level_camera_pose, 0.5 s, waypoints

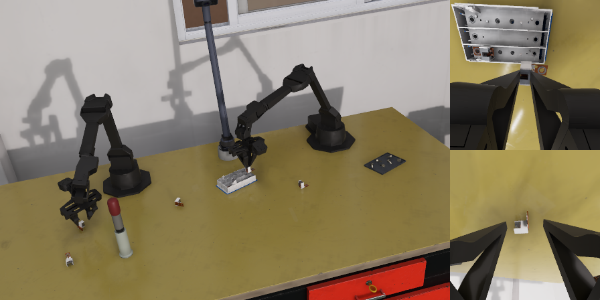R -634 1036 1418, -26 94 23, -66 0 -75, 45. L -9 1007 1654, -1 100 0, 84 1 54, 12. Camera 1095, -5 49 87, 99 10 0
R342759605474594523434500425045 L498752663499600500584501554012

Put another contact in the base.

L495757665498600499583502556002
